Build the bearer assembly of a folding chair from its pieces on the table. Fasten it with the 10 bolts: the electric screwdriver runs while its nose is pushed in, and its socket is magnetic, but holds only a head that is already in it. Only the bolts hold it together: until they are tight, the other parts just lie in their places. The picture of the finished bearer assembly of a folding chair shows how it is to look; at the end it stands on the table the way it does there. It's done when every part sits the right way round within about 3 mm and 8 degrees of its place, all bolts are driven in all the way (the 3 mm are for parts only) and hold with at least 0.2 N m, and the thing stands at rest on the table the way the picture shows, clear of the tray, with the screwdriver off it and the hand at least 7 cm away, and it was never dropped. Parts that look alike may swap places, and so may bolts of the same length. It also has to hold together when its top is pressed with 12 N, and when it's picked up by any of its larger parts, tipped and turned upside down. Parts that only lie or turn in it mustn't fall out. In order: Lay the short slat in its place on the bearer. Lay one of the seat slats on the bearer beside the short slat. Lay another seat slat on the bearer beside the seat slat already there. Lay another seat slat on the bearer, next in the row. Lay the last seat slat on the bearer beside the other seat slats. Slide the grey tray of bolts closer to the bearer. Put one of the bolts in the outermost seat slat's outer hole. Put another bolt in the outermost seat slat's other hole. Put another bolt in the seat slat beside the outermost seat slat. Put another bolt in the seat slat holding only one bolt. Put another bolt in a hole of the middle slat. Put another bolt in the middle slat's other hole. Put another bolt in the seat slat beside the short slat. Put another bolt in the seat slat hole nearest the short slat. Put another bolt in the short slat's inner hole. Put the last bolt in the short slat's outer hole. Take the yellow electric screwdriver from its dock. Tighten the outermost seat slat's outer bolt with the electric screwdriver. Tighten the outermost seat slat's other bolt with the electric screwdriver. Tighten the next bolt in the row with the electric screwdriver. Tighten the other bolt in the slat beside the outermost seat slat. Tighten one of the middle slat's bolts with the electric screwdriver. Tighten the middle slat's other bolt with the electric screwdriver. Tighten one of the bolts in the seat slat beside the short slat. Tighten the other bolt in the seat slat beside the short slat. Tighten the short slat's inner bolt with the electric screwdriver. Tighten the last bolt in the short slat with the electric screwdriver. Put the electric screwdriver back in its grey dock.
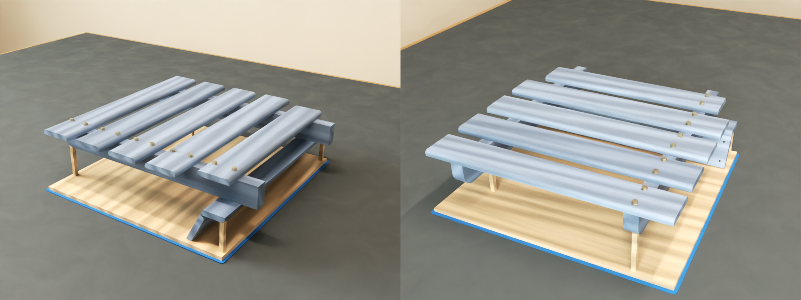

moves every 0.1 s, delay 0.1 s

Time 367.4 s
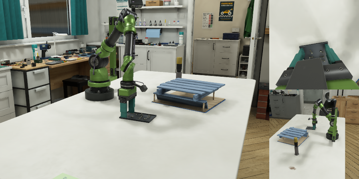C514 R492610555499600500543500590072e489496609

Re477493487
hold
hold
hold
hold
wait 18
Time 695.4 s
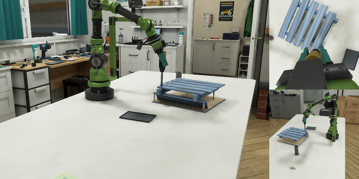C514 R541559608542591502497504400040e450479636

R500506501
hold
hold
hold
hold
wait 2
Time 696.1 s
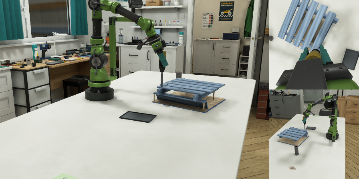C514 R541559608542591502497504400040e450479636

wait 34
R500504500
R500502500
R500498500
R500493500
R501488502
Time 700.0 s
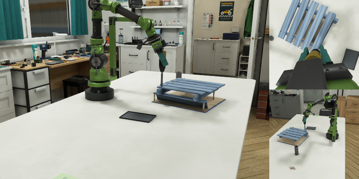C514 R541558608542591502497504400040e449479636

R503481505500499500500
R506480515500498500500
R510481528500496500500
R515481538500494500500
R518481544500493501500
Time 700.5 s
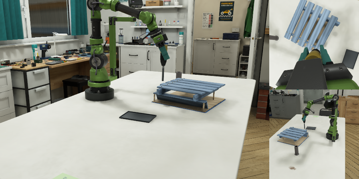C514 R544549616542591504501504400040e448479637

R519483546500493501500
R518486548500493500500
R518490549500492500500
R517493550500492500500
R518497551500492499500
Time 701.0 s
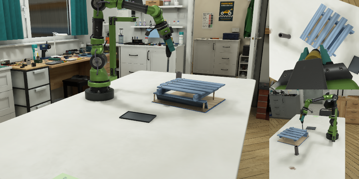C514 R554542641540591509515503401040e455479638

R519500552500493499500
R519501551501493500500
R518500550501492500500
R518501550500492499500
R518503550500492499500
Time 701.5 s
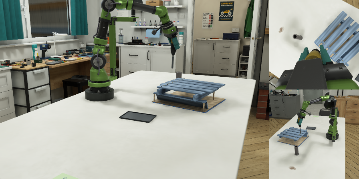C514 R565542668539591515529503404040e469482641

R518507550500493499500
R518510549501493499500
R517511548501492499500
R516512546500492499500
R514512541500494498500
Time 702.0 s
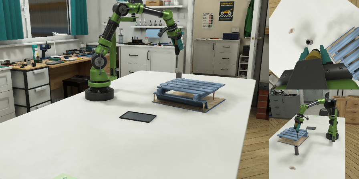C514 R575547695537591520542503409040e486489649

R512511533500495498500
R509508522501496499500
R505505511
R502503504
hold
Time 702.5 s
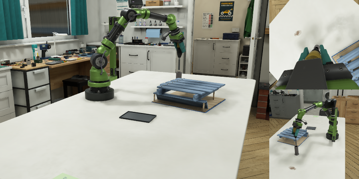C514 R580552708537590523548503412040e492494653

hold
hold
hold
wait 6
R500501500
R500505500
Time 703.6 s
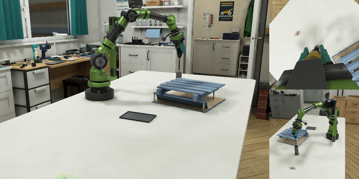C514 R580552708537590523548503412040e492494653

R500514500
R500521499
R500527499
R500530500
R500532500
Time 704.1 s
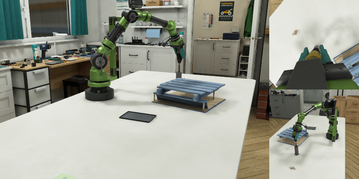C514 R580565708537590523548503412040e494495654

R499530500
R499526500
R499520501
R499515500
R499510499
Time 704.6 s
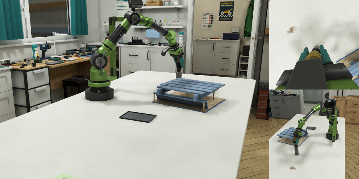C514 R579578708537590523548503412040e497498655

R499506499
hold
R498503500
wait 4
R499503500499500501521
hold
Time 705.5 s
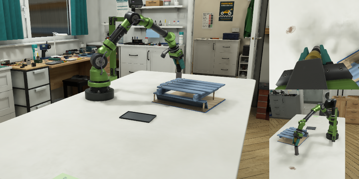C514 R580579708538590523548502412040e497498655

hold
R499503500
hold
hold
hold
R500498499
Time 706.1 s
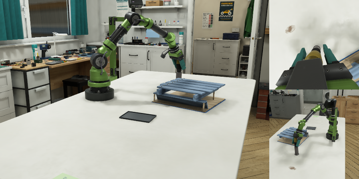C514 R579580708537590523548502412061e498499655

R500496499
R499492499
R497487499
R496481499
R495476498
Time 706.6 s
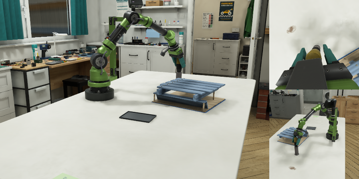C514 R578574707538590523548502412061e495496654

R495472497
R496470497
R496469497
R495470497
R496477497
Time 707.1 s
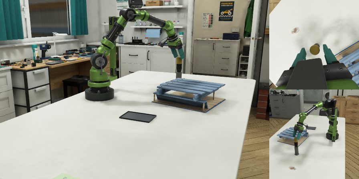C514 R576558706538590523548502412061e489492652

R498485498
R499492499
hold
hold
hold
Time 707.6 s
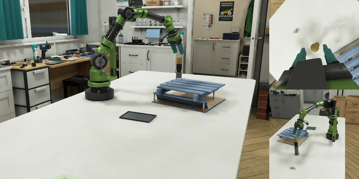C514 R575554705538590522548502412061e488491651

hold
hold
hold
hold
hold
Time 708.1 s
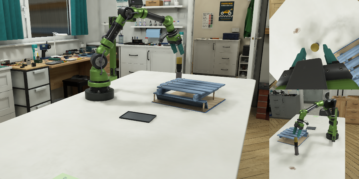C514 R575554705538590522548502412061e488491651

hold
hold
hold
hold
hold
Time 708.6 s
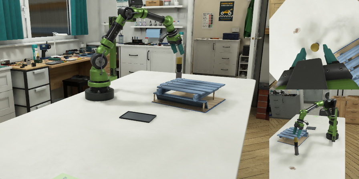C514 R575554705538590522548502412061e488491651

done
